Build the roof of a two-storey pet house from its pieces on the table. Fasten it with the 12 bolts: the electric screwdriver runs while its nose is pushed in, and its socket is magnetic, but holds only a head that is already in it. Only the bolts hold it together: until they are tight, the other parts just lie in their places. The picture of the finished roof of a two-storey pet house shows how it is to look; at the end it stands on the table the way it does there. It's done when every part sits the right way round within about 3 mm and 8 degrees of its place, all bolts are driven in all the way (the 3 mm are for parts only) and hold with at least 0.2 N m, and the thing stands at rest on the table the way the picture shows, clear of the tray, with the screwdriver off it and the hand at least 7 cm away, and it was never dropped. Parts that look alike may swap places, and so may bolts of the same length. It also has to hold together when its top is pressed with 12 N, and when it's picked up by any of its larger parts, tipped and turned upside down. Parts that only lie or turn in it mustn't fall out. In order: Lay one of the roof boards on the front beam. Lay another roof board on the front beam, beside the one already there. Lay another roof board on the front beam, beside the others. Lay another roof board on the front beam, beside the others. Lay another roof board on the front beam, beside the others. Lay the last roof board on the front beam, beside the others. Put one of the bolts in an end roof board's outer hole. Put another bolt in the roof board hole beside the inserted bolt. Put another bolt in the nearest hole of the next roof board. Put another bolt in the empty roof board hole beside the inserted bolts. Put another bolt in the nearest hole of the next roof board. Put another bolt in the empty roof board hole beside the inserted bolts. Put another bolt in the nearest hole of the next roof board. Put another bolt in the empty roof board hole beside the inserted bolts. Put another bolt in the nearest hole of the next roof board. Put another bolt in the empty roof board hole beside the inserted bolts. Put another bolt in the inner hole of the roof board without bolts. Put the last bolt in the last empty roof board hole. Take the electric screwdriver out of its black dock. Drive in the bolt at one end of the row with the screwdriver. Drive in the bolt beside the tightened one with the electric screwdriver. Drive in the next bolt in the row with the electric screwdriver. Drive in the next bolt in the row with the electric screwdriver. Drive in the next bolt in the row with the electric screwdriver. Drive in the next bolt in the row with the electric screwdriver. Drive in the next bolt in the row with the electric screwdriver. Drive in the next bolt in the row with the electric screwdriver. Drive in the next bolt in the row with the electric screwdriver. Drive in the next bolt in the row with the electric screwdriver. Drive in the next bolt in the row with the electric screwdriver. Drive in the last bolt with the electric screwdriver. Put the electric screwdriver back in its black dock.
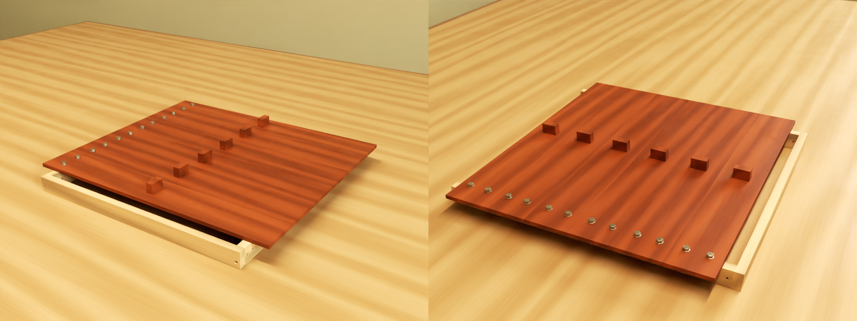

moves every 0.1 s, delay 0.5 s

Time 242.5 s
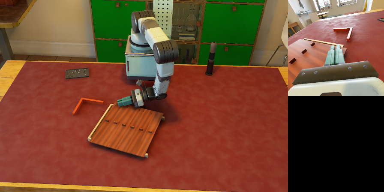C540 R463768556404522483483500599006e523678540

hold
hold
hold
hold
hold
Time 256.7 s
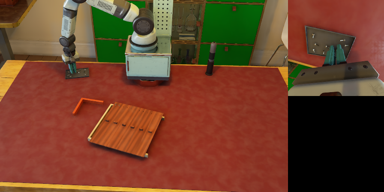C540 R386775639500600500415500447010e417641630

R500501500
R500501500500500500490
hold
hold
hold
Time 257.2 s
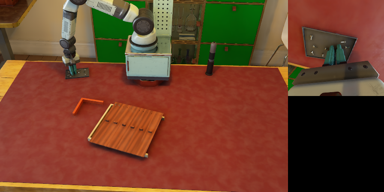C540 R386778639500600500415500447010e415644630

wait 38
R500498500
R501490499
R504482494499497500500
R511479481498491498500
R518480470496484496500
R522486465494476495500
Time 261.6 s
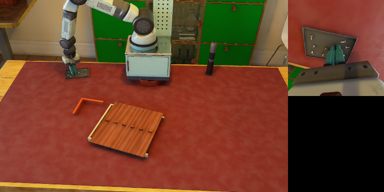C540 R386778639500600500415500447006e415644630

R523491465493470493500
R521495470494468491500
R519497475495468491500
R520498477495467490500e498504495
R520498478497467490500
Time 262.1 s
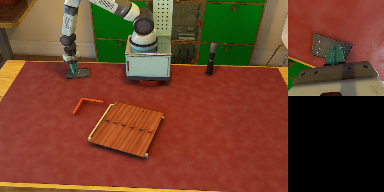C540 R390770631502600497422500437006e420636627

R520498479498467490500
R520498480500468489500
R520499480501467489500
R519499481502467490500
R519499483503467490500
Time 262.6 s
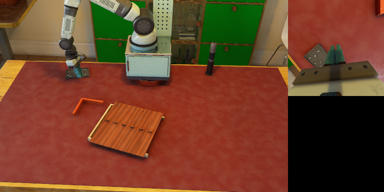C540 R403767615523597494476500403006e421634625

R519498483505467491500e505507466
R518497484506468491500
R518497484507467492500
R518497484508467493500
R518498485508467494500
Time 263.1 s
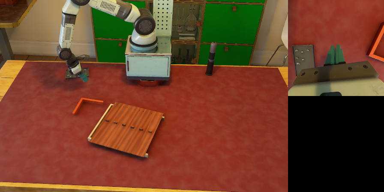C540 R414766604539591515536500407006e420638612

R517498485509467495500
R517498484510467496500
R517497483510467497500
R516497484510468498500e532507460
R516496483511467500500
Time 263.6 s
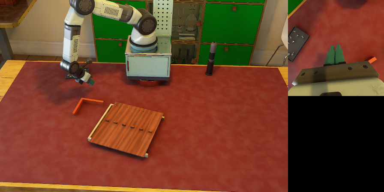C540 R424765596532582548583501444006e425641592

R515496482511467501500
R514496483510468503500e542507466
R515497482509467504500
R516497481509468504500
R517495480509468505500
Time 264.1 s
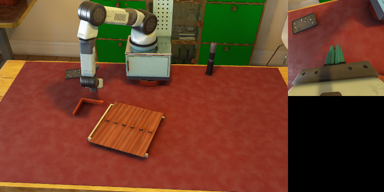C540 R433763587498569572600500502006e440644569

R517495480508468507500
R518496480507467508500
R518497481506468509500e555515485
R520497479505466509500
R522498477504466509500
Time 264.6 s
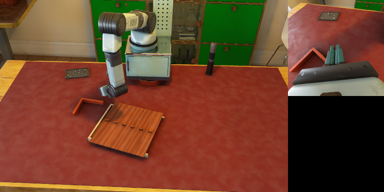C540 R441761578451554568581500559006e464649551

R525498475502467510500
R529499474501470510500
R533502473500473509500e551524503
R531508478500481506500
R524513485500488503500
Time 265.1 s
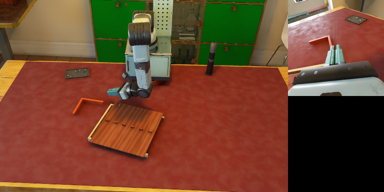C540 R451759567412537530532500595006e494656541

R514515492500494502500
R505513497
R501508499
hold
hold
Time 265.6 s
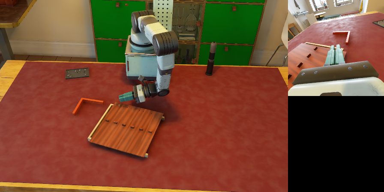C540 R465760556403523488488500599006e522668541

hold
hold
hold
hold
hold
hold
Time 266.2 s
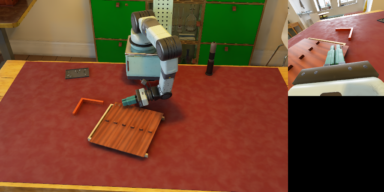C540 R469766554404522483483500599006e527674542

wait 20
R499501500
R499503500
R499504500
R500503500
R500503500
hold
R500502499
R500502499
R500502500
R500502500
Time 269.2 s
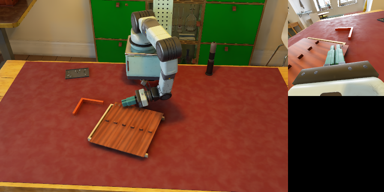C540 R469767554404521483483500599006e527675542

R500502500
hold
hold
hold
hold
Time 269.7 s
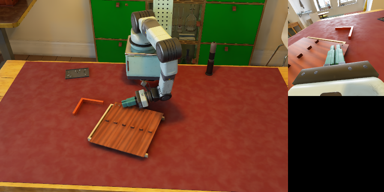C540 R469768553404521483483500599006e527677542

hold
hold
hold
hold
hold
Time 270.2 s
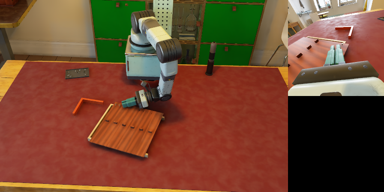C540 R469769553404522483483500599006e527677542

hold
hold
hold
hold
hold
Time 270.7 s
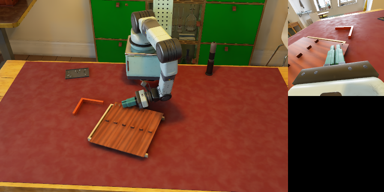C540 R469769553404521483483500599006e527677542

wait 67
R500501500
R500502500
hold
R500501500500500500514
R500500500500500500506
hold
hold
R500499500500500500514
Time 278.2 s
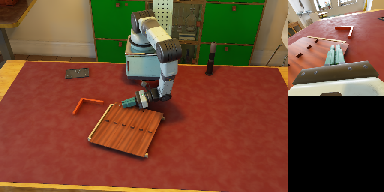C540 R469769553404521483483500599006e527677542

R499492501
R496483502500501499500
R485479509500506498500
R472481517500512496500
R465488525500520493500e452471495
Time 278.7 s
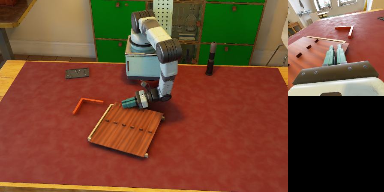C540 R469769553404521483483500599012e527678542

R464494529500528490500
R467499529498532489500
R472502526497533489500
R474503525496534489500
R475503524494534489500
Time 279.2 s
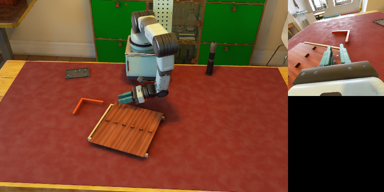C540 R462761557403525492492500600026e520668541

R477503523493533491500
R479503524492533492500e439484525
R479503525491533492500
R479503524490533493500
R479503522489533495500
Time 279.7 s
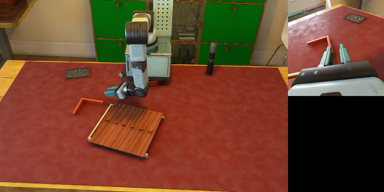C540 R446761571420544542547500588026e488654542

R480502523489533497500
R481502522489532498500
R480502521488533499500
R480502519488534500500e462493550
R481502519488533502500
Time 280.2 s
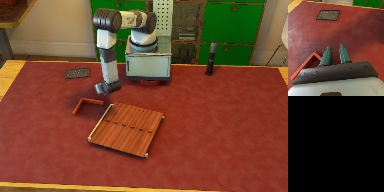C540 R434762584464562570589500545026e456645556

R480502519489533504500
R479502519489533505500
R480502519490533506500
R479501520491534507500
R478501520492533508500
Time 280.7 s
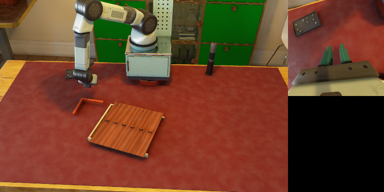C540 R423763594509578562599500485026e434641579

R478501520492532509500
R478501521494532510500
R477501523495533511500e498494537
R477501524497533512500
R478501524498533512500
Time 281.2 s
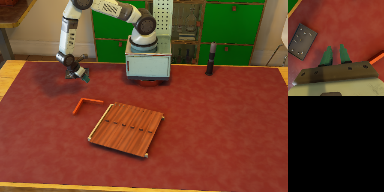C540 R412764605531589533571501430026e423638603

R477501525500533512500
R477502528501533512500
R475503533502531511500
R473505538503529510500
R476509534503521507500
